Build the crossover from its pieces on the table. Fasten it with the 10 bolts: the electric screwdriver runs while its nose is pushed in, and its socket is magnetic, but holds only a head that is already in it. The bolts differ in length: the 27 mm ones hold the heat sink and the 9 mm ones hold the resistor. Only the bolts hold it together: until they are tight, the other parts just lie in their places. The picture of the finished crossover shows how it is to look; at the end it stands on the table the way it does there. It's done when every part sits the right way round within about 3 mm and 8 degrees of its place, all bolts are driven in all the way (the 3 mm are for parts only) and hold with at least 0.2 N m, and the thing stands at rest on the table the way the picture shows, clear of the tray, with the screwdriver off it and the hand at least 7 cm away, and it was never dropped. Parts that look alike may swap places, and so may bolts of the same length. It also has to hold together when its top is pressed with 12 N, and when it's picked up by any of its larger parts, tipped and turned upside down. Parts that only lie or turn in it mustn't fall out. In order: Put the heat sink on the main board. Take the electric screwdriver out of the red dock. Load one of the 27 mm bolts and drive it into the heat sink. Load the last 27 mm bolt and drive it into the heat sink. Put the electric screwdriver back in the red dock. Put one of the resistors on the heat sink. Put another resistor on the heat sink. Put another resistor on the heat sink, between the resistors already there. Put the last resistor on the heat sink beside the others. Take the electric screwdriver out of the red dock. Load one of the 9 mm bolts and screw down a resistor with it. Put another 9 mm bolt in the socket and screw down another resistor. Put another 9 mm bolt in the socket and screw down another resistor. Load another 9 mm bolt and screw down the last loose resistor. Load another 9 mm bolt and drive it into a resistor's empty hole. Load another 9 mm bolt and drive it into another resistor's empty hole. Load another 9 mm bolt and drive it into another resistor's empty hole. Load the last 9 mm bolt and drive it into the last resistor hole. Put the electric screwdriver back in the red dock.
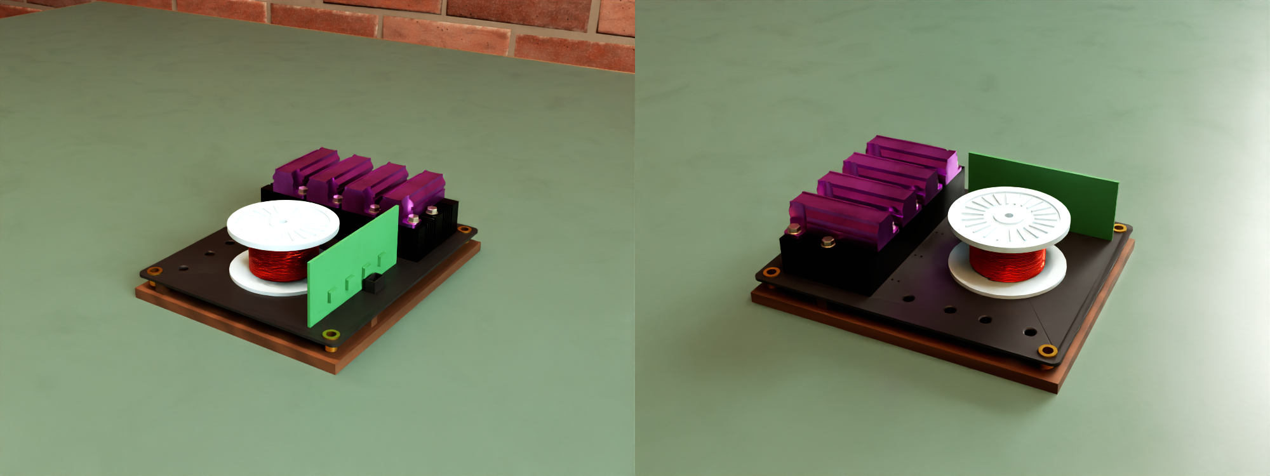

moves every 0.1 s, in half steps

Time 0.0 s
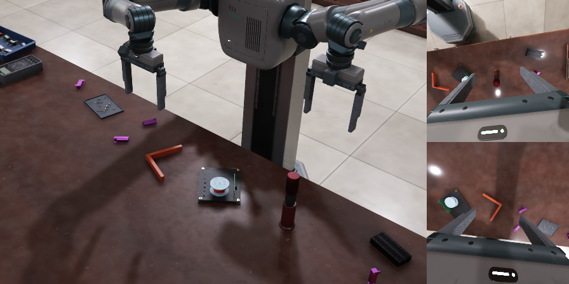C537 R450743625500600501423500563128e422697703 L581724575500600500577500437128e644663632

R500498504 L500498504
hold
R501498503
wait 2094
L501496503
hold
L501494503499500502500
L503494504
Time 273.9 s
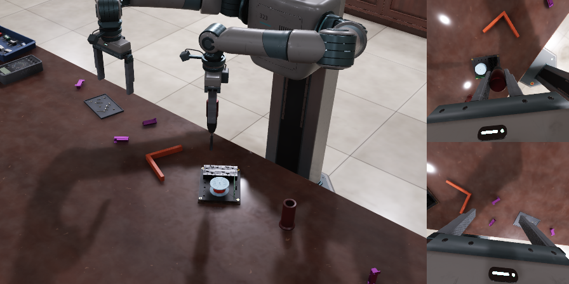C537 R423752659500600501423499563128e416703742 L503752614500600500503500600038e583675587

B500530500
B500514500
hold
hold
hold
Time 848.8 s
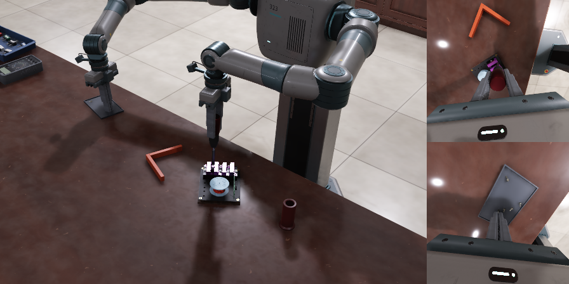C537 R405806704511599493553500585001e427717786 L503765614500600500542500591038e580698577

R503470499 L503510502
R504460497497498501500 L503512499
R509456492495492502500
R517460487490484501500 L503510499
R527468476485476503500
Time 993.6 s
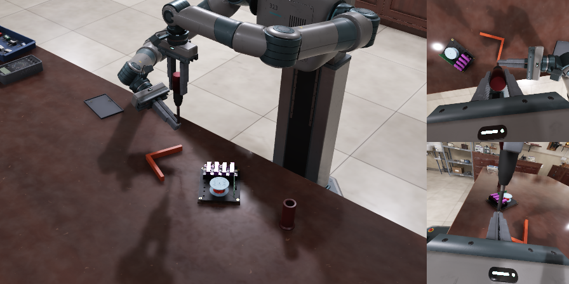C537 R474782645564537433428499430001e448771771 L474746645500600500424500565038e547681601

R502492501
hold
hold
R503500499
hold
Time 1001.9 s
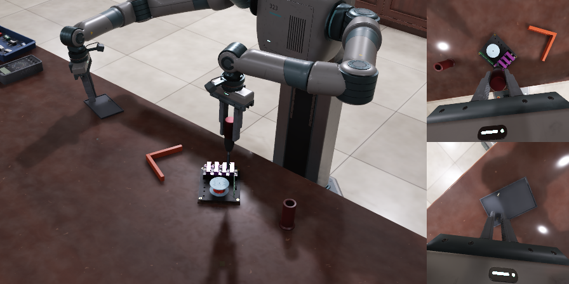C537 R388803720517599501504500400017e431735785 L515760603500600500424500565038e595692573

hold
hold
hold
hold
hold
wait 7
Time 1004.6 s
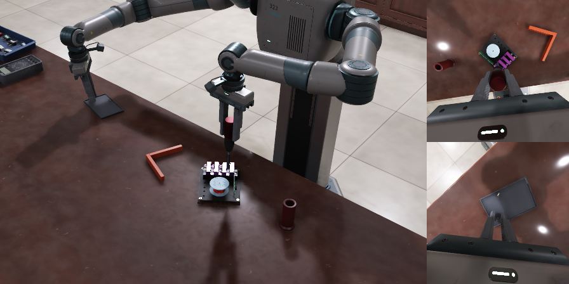C537 R388803720517599501504500400017e431735785 L515760603500600500424500565038e595692573

hold
hold
hold
hold
hold
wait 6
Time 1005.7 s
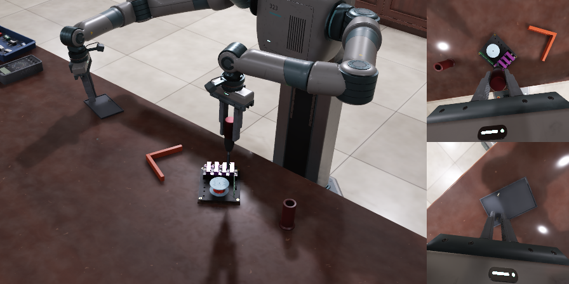C537 R388803720517599501504500400017e431735785 L515760603500600500424500565038e595692573

hold
hold
hold
hold
hold
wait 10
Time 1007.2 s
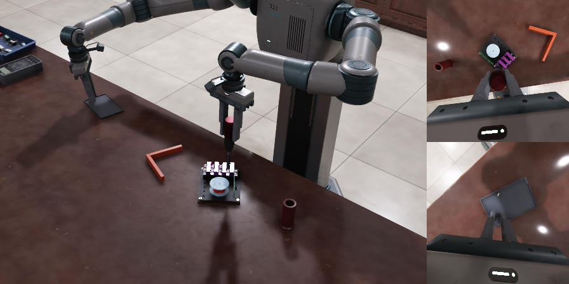C537 R388803720517599501504500400017e431735785 L515760603500600500424500565038e595692573

hold
hold
hold
hold
hold
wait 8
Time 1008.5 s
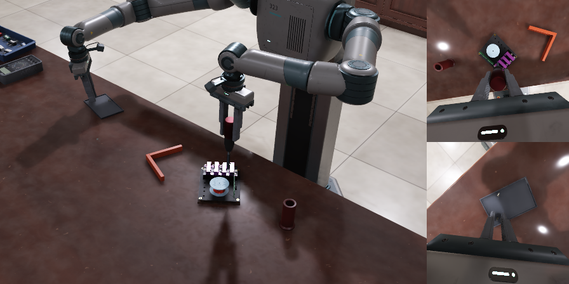C537 R388803720517599501504500400017e431735785 L515760603500600500424500565038e595692573

hold
hold
hold
hold
hold
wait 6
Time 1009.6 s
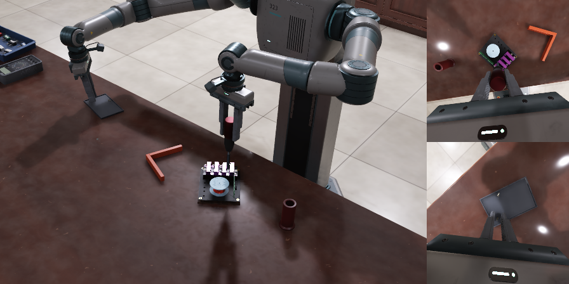C537 R388803720517599501504500400017e431735785 L515760603500600500424500565038e595692573

hold
hold
hold
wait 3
R503496499500500500494 L503498502
R504496500 L503502502
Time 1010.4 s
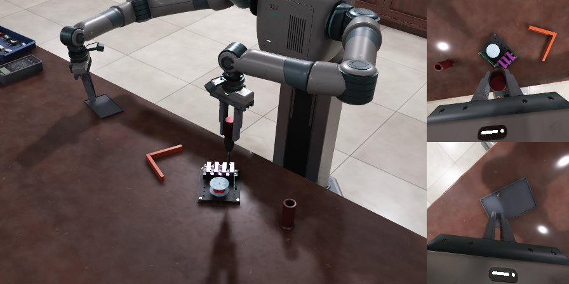C537 R388803720517598501504500400011e431735785 L515760604500600500424500565038e595692573

R504498500 L503510502
R504500500 L503516502
R504502500 L503516502
R503508502 L503512502
R503510502
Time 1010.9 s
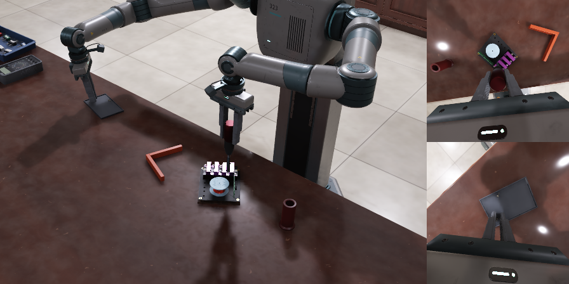C537 R388804720517598501504500400011e431736785 L515764604500600500424500565038e595694573

R503512502 L504502500
R503508502
hold
L502498501
R503500499500500500495
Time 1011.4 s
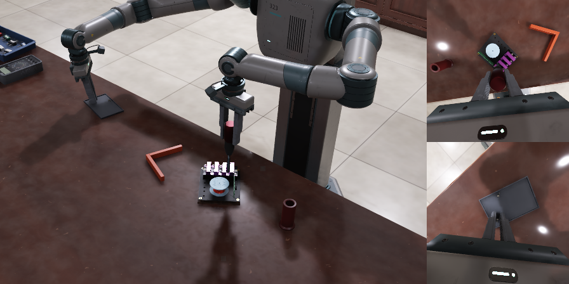C537 R388806720517599501504500400011e432736785 L515764604500600500424500565038e595694573

L502500501
L502500501
hold
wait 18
R503494499
R504488500 L502498501
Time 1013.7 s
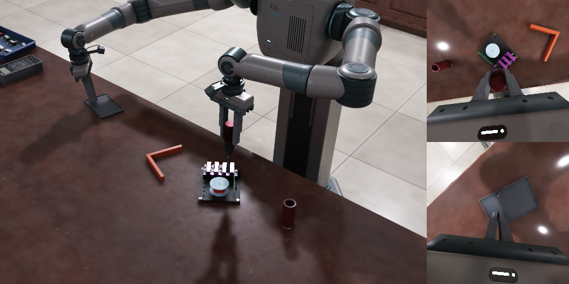C537 R388805720517598501504500400006e432736784 L515764604500600499424500565038e595694573

R514484499 L501496498
R529484498 L501494498
R536492497
R533500498 L503496499
R522506498 L502498501
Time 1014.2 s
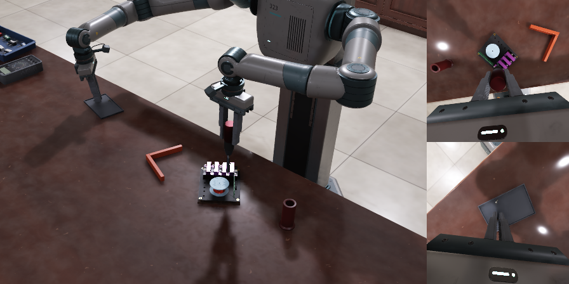C537 R394804719517599501504500400006e432735787 L515764604500600500424500565038e595694573

R510508499 L502500501
hold
R503502499500500500506 L504500500
L504498500
hold
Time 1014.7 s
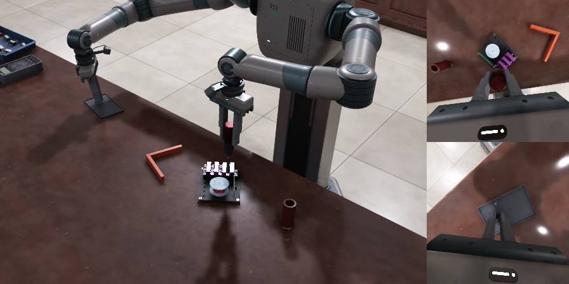C537 R394805719517598501504500400012e432736788 L515764604500600500424500565038e595694573

hold
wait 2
R502496501
R502490501
R502484501501500503500
R496482500500500512500
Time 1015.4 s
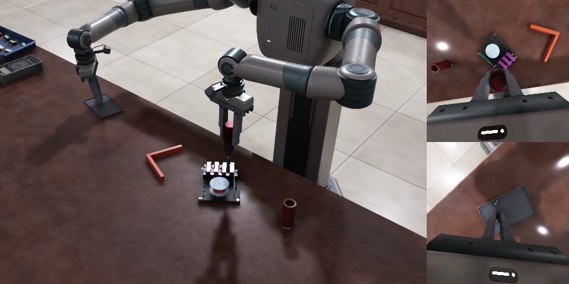C537 R394805719517599501504500400012e432735788 L515764604500600500424500565038e595694573

R488482500500500521506
R478488502497500533500
R472492500498500540500
R476496498499500538500
R480496498498500531500
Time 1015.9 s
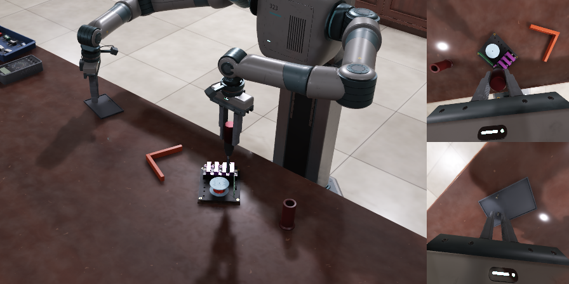C537 R389803719495600500504500400018e434732794 L515764604500600500424500565038e595694573

R489496499498500520500
hold
hold
hold
hold
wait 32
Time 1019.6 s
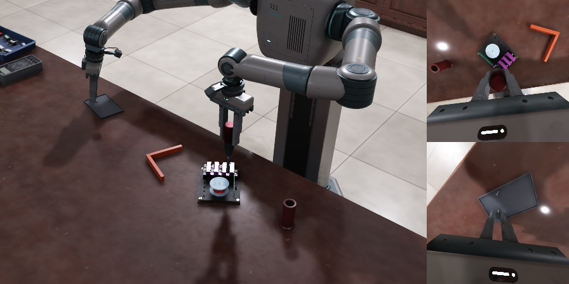C537 R388803719487599499504500400018e434731796 L515764604500600500424500565038e595694573

R503496499500500500492
R502498501 L502500501
R502498501499498502500 L502504501
R500500500499496502500 L502510501
R500502500499494502500 L502512501e497504501
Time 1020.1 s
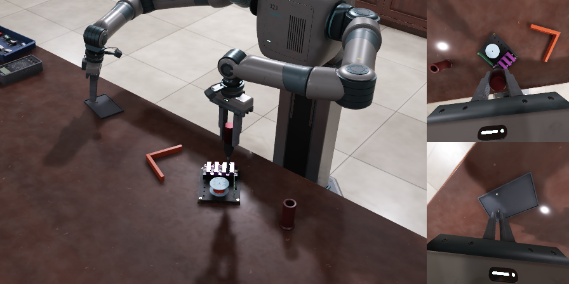C537 R388803719486599499505500400010e434731796 L515765604500600500424500565038e594695573

R500506500500494500500 L502512501
R500512500500494500500
R500512500 L503508499
R500512500
hold
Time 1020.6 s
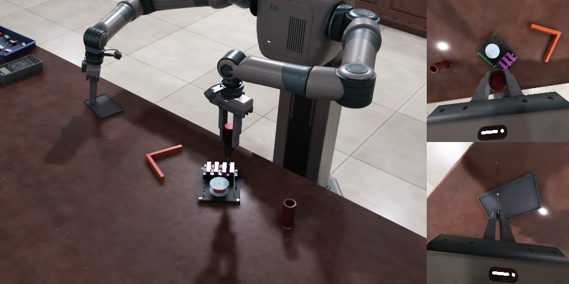C537 R387805719486599498508500400010e434732796 L515766604500600500424500565038e594695573

R503502499
hold
R503498499502500501490
L503508499
hold
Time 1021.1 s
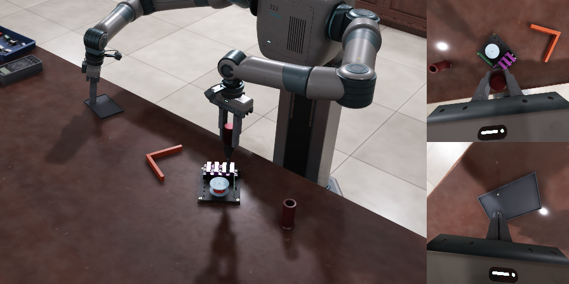C537 R387806719486599499508500400002e434733795 L515766604500600500424500565038e595695573

hold
hold
hold
hold
L504508500
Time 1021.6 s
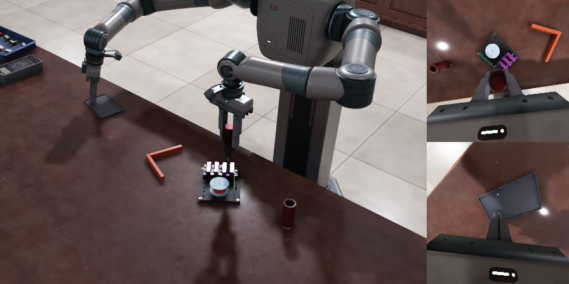C537 R387806719486599499508500400001e434733795 L515766604500600500424500565038e594695573

hold
hold
hold
hold
hold
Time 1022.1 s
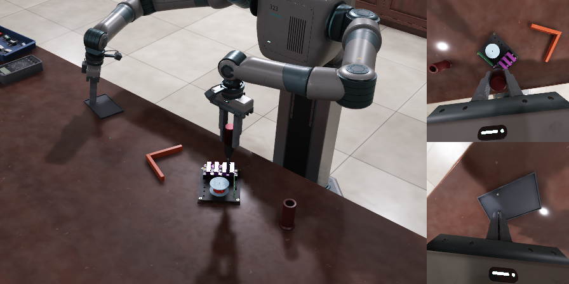C537 R387806719486599499508500400001e434733795 L515766604500600500424500565038e595695573

L503508499
hold
hold
hold
hold
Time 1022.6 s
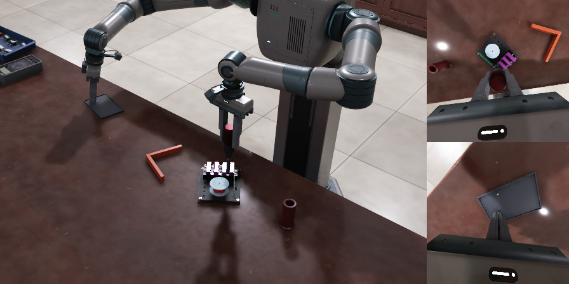C537 R387806719486599499508500400001e434733795 L515767604500600500424500565038e595695573

hold
hold
hold
L502508501
hold
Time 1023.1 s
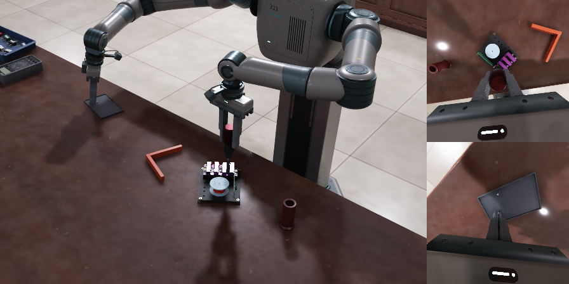C537 R387806719486599499508500400001e434733795 L515767604500600500424500565038e595695573

hold
L503506499
hold
L503508499
hold
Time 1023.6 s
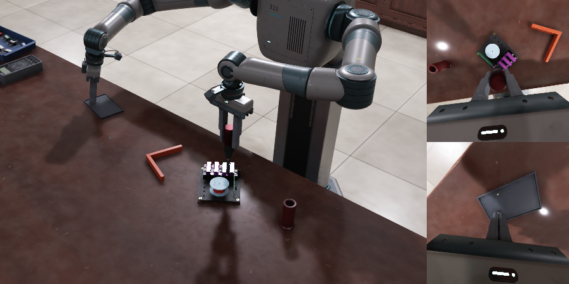C537 R387806719486599499508500400001e434733795 L515767604500600500424500565038e594695573

hold
hold
hold
hold
L503508502
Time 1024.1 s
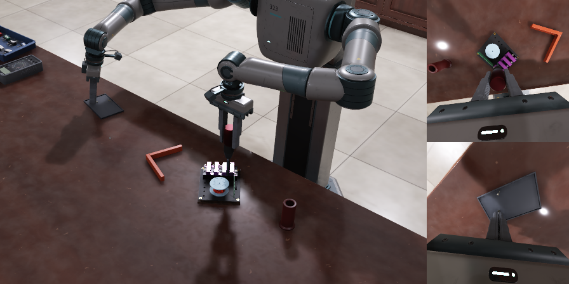C537 R387806719486599499508500400001e434733795 L515767604500600500424500565038e594695573

hold
hold
hold
hold
hold
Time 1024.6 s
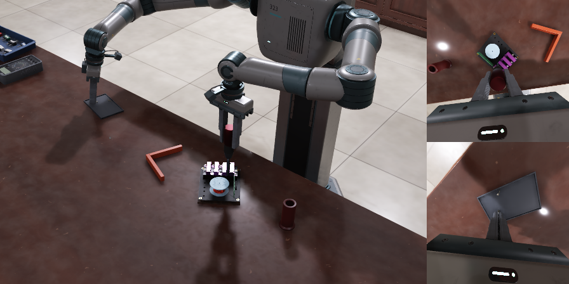C537 R387806719486599499508500400001e434733795 L515767604500600499424500565038e594695573

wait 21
L502508501500498500500
R502492501 L502508501500492500500
R503482499 L502498501500488500500
R504468497498500499500 L504468500
R508458493497502496500 L504440500
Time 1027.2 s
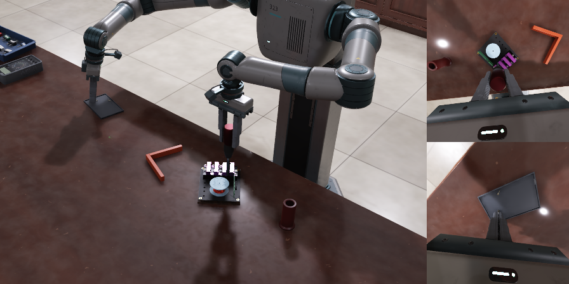C537 R387804719486599499508500400001e434732795 L515766604500600499421501561038e594695573

R522454485496504491500 L504426500
R539456471495508484500 L504430500
R561466452493512475500 L503456502
R578474434491516467500 L503480499
R592482423489518462500
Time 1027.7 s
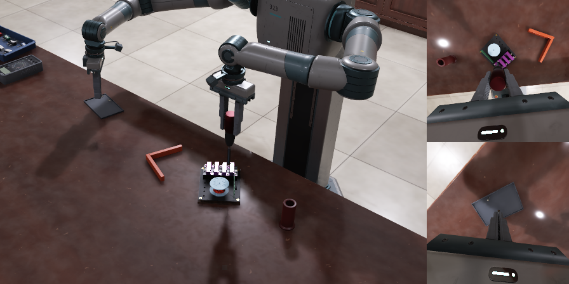C537 R396796711498600495501495400001e433733791 L515755604500600499421500561038e595689573

R596486419487520458500
R599488418487520458500
R600488416487522458500
R600488416487520458500
R600488416485520457500
